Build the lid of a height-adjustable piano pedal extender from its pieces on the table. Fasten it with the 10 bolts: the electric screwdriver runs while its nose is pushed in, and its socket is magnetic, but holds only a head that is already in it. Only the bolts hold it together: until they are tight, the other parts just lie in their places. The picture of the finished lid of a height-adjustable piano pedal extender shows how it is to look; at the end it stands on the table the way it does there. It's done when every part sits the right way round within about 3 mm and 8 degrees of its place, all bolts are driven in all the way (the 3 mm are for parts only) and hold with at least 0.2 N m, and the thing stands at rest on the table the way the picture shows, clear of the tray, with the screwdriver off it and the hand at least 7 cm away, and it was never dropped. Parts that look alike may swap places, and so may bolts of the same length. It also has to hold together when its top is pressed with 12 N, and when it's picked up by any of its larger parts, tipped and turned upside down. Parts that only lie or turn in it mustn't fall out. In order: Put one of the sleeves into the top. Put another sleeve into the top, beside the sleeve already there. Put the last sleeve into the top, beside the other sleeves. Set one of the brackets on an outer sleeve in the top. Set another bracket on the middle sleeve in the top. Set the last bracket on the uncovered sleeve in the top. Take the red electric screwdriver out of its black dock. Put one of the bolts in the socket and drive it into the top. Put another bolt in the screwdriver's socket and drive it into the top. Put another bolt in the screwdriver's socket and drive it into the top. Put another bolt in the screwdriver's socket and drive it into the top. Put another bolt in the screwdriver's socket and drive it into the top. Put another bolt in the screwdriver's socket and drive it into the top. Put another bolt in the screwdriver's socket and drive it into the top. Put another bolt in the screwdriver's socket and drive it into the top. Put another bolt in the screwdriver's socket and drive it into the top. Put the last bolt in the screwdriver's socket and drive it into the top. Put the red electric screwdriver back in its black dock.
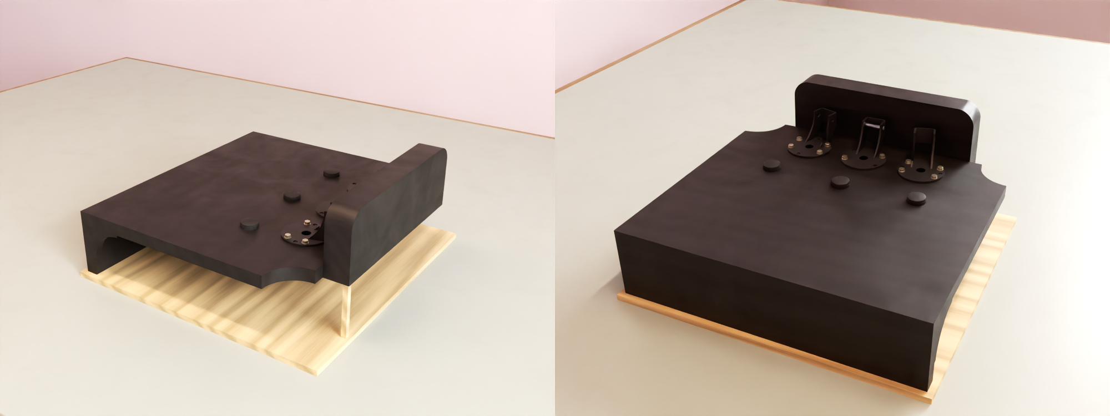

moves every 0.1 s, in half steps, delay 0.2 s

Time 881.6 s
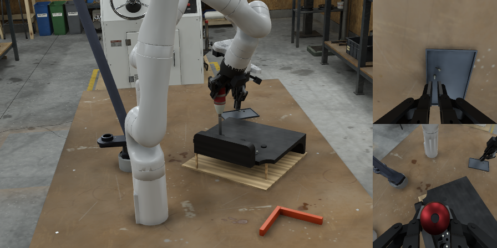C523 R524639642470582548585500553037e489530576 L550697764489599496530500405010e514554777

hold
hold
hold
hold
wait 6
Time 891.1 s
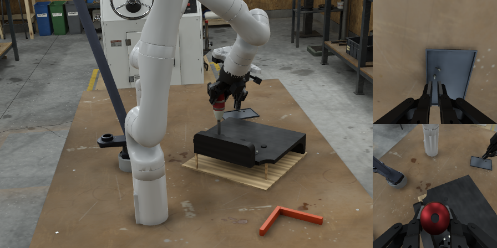C523 R524645642469582549585501553037e492531577 L550697764489599496530500405010e514554777

hold
hold
R500506500
hold
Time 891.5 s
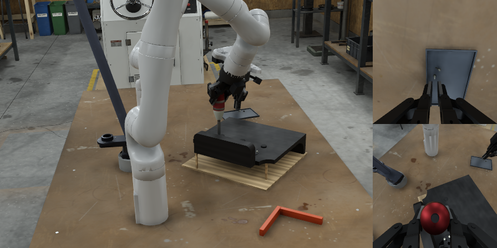C523 R524645642469582548585501553037e492531577 L550697764489599496530500405010e514554777

hold
hold
hold
hold
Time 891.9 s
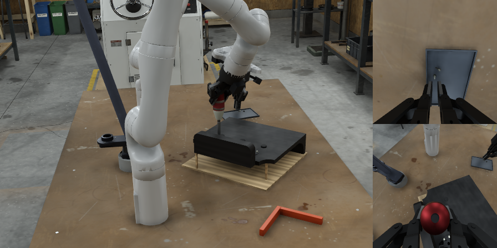C523 R524645642469582548585501553037e492531577 L550697764489599496530500405010e514554777

hold
R500508500
hold
hold
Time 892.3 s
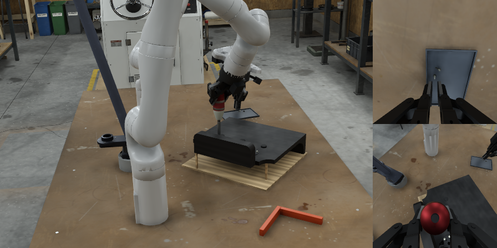C523 R524645642469582548585501553037e492531577 L550697764489599496530500405010e514554777

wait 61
R500506500 L500504500
R500504500 L500508500
R501500498 L498510499500498500500
R501494498 L500510500
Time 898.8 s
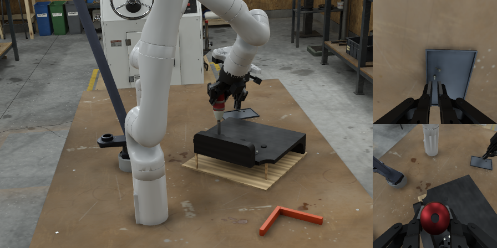C523 R524645642469582548585501553037e492531577 L551697764489599496530500405010e514554777

R500490500 L500510500
R500486500 L500510500
R500478500 L500508500
R500474500 L498506499
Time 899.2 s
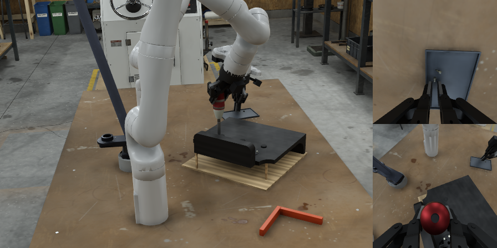C523 R524644642469582549585500553037e491531577 L551699764489599496531500405010e515556777

R500480500 L499504502
R500484500 L499504502
R500490500
R498494499
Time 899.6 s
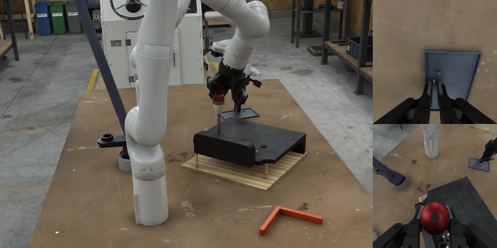C523 R524639642470582548585500553037e488530576 L551701764489599496531500405010e516556777

hold
L499502502500500500495
L499502502500500500495
L499502502500500500495
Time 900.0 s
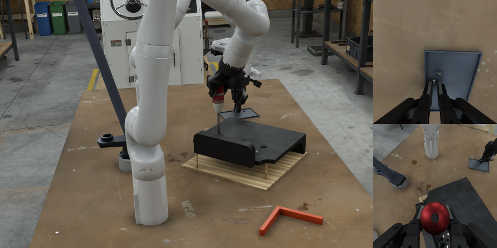C523 R523638642470582548585500553037e488530575 L551701764489599496531500405010e516556777

hold
hold
hold
hold
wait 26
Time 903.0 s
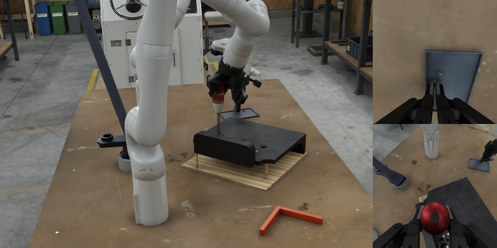C523 R523638642470582548585500553037e488530575 L550701764489599496531500405002e516556777

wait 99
R502492501 L500498500
R502486501 L500492500
R507474504502504501500 L501482498498504499500
R514462512502510504500 L502474497498510496500
R526454524505518507500 L499470493494518494500
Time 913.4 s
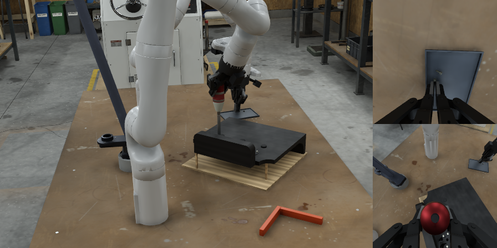C523 R524637642470582548585500553037e487530575 L550700764489599496531500405002e516556777

R536454537506524510500 L499470490492524491500
R550464549508530514500 L499472486489528487500
R560480560509532517500 L498476483489532487500
R566494563509532517500 L498480478489534487500
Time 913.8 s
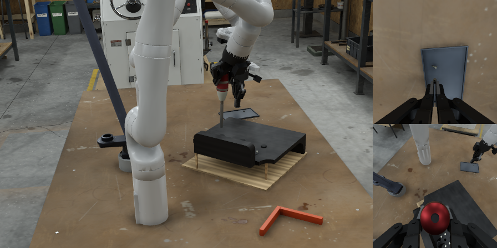C523 R529629647472579554591503542037e487530575 L550694763493600494519495402002e509552779

R566498563509532517500 L498484476489532487500
R566502563511532518500 L497484473490532485500
R565504564511532518500e547518534 L499484474491532483500
R564508566512530519500 L497486473493532484500
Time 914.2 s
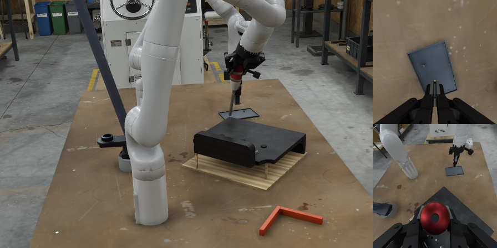C523 R542626660477573565597513520037e497532580 L550690758500599487494487401002e501550783

R563510571512530519500 L497488473493532484500
R563516571511530520500 L498490471493532484500
R559514570513528521500 L497492473494532483500
R556516567515528522500 L498490471495532481500
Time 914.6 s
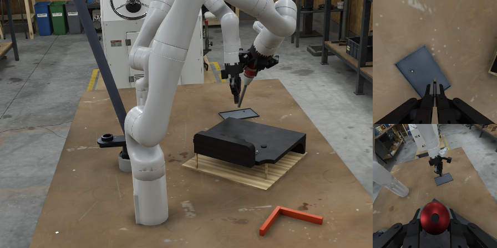C523 R556628674482564575596526500037e508537587 L549686752508598481469484406002e494550787

R556520567515528522500 L500490472495532481500
R550524570515526522500 L501488473495532481500
R537528572515524522500 L501488473497530482500e477516533
R524532567513524521500 L504484472498530480500
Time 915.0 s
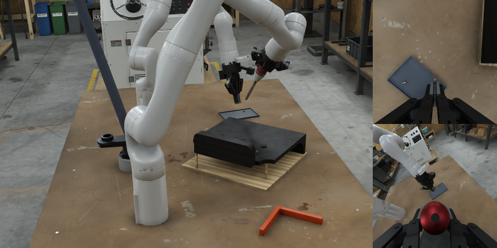C523 R568632689489554583589543484037e519544594 L549684747515596475445487417002e488551792

R516538557511520520500 L508482474498528480500
R506536545512516516500 L507482479498524483500
R496532535508510509500 L506484481498520487500
R491522525504506505500 L508486486499512493500
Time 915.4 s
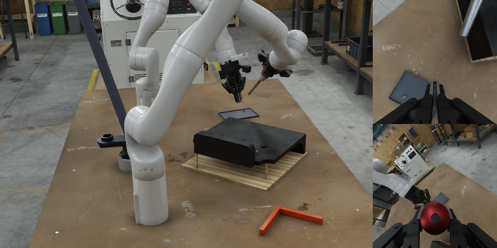C523 R575639703495545589577558475037e529552600 L550681741523592469427495432002e484554798

R489514515 L507488488499506497500
R494506506 L505492491
R496504502 L502496497
R499502502
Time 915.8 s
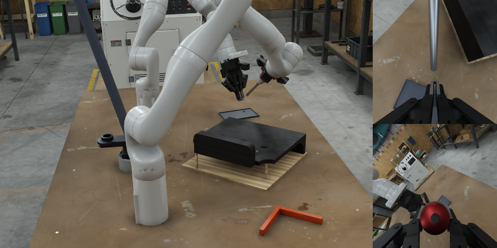C523 R574645709498541591573563474037e532555603 L551678738525591466420500440002e482555799

hold
L500500500
hold
hold
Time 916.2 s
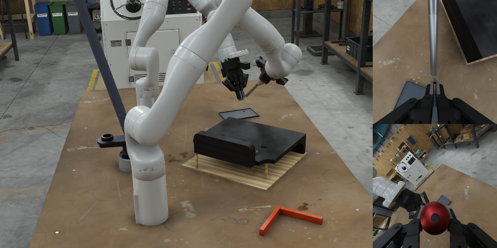C523 R573646709497541591573563474037e532556604 L552677737525591466420499440002e482555799

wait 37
L503498499
L504496498
L505494496
L505494496
L505492496
L504492498
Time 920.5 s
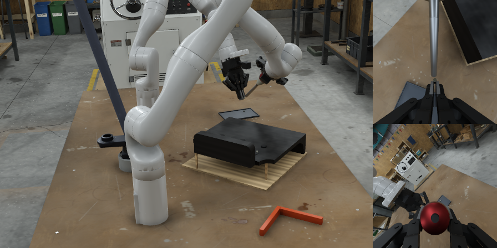C523 R573646709497541591573563474037e532556604 L552677737525591466420499440002e482554799

L503492499
L503496499
L503498499
L501498498
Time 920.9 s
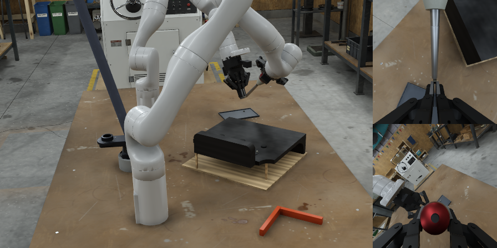C523 R573646709497541591573563474037e532556604 L553675736525591466420499440002e482554799

L502496497
L501496498
hold
L501498498501498498500
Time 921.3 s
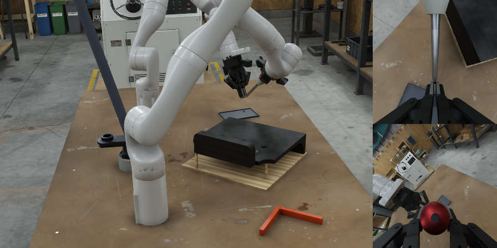C523 R573646709497541591573563474037e532556604 L553674736525591466420499440002e482554798

L501498498503496495500
L500500496504494493500
L502500497503494495500
L504498498500498500500
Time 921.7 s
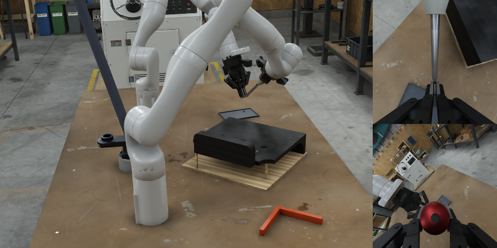C523 R574646709497541591573563474037e532556604 L553674735527591467421501439002e482552796

L506496501497506505500
L503496502493512508500
L503498502491512508500
L500498500494508506500
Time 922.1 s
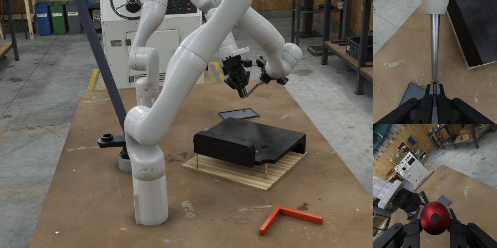C523 R574645709498541591573563473037e532556603 L554674735527591468421502439002e482551795

L501498498497500501500
L500498496500496496500
L501498498503494495500
L501498498503496495500
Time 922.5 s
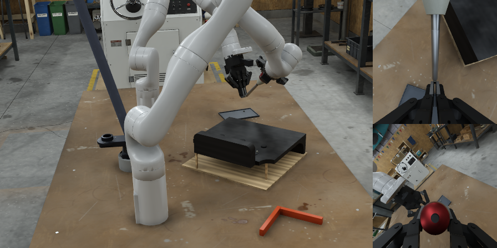C523 R574645709497541591573563474037e532556603 L554674736522591463418496443002e483557801

L501498498
hold
hold
hold
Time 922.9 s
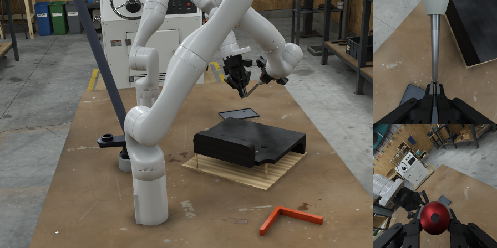C523 R574645709497541591573563474037e532556603 L554674735525590466420500440002e482554798

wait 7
L501500498500500500500
hold
L501500498
L501500498
L501502498502496497500
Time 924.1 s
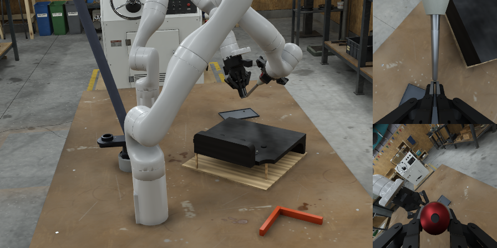C523 R574646709497541591573563473037e532556604 L554674735525591466420500440002e482553798

L500502496504490493500
L499498497502496497500
L499496502497506505500
L501496503492512509500
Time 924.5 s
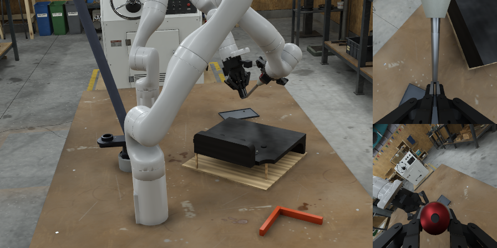C523 R573646709497542591573563473037e532556604 L554675735529590469422503437002e482550794

L502498501492512509500
L500500500496504502500
L499500497502494497500
L497498498503494495500
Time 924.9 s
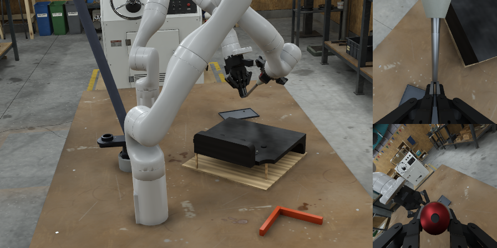C523 R573646709498541591573563473037e532556604 L554674735522591464418496443002e483556800

L498498499502498497500
R499498502
hold
L500498500
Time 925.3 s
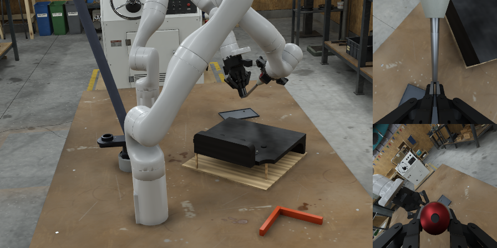C523 R573646709497541591573563474037e532556604 L553674735525591466420500440002e482553798

hold
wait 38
L501502498500500500504
hold
L500500500
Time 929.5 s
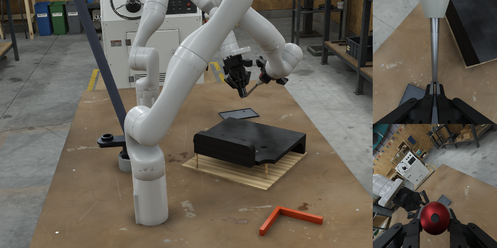C523 R573646709497541591573563474037e532556604 L553674735525591466420500440002e482553798

hold
R501496498 L499500502
R503492495 L497504505
R504486489499498497500 L494510510503502499500
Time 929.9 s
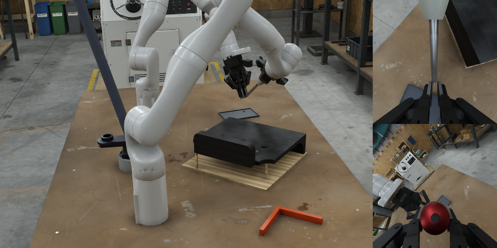C523 R573646709497541591573563474037e532556604 L554674735525591466420500440010e483553797

R505476475497494494500 L493516517507506499500
R504464461493488489500 L492520523514512499500e511494488
R495456449489484482500 L491520532523516499500
R481456441488478477500 L494520538528520500500
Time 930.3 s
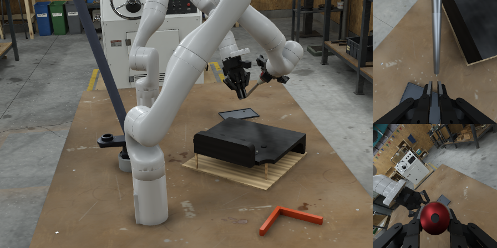C523 R574643707496543590575561474037e531554602 L553676737525591467419501442010e483553798

R467460437488476477500 L501516539529524502500
R457464434488476477500 L506512542530524503500
R447468435488474477500 L508510542530524503500
R443472435488472477500 L509512540529524505500
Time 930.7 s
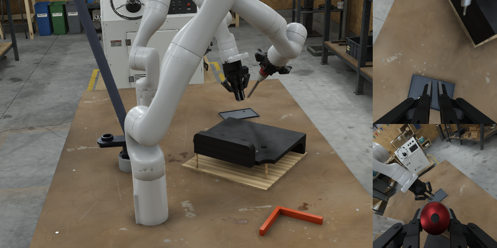C523 R570635695491551585587547481037e523546596 L552680744521596481411510456010e487550792

R444478436487472479500 L509512540528524507500
R445478434487470479500 L510510538530526508500e542502475
R443478435489470480500 L509512537529526510500
R439480433489470480500 L511514536529526510500
